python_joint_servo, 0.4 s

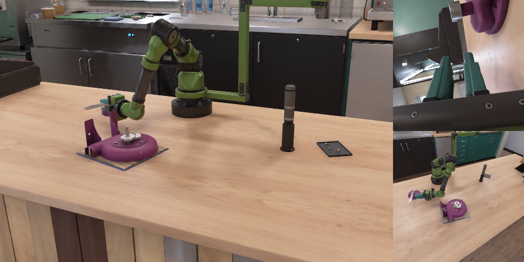R joints -11 55 -28 125 -89 75 58, 214 -281 64, -40 -91 -11, 5 10 -99, 20. Camera 1647 826 614, -84 -41 -36, -43 90 -2
arm.servo_j([-0.193, 0.966, -0.482, 2.175, -1.558, 1.314, 1.010])
arm.gripper.move(0.020)

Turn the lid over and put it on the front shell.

arm.servo_j([-0.145, 0.813, -0.484, 2.241, -1.566, 1.200, 0.991])
arm.gripper.move(0.032)
